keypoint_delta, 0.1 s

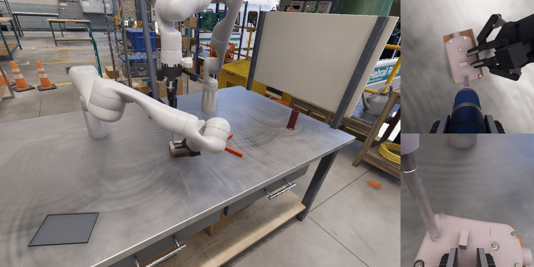R -38 492 721, -33 61 72, 91 -1 41, 19. L -93 306 746, 0 100 -1, 3 -1 -100, 33. Camera 554, 3 52 86, 100 -6 0

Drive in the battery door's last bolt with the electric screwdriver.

R498508501501502499501502499 L500506499501500514501500488
